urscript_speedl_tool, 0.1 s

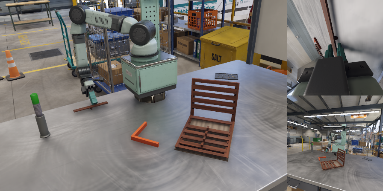R -312 633 1219, 36 57 -74, -25 82 52, 18. Camera 656, -3 44 90, 100 6 0

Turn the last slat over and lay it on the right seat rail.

speedl(in_tool([0.001, -0.006, 0.009, 0.00, 0.00, 0.00]), a=5)
rq_move(207)
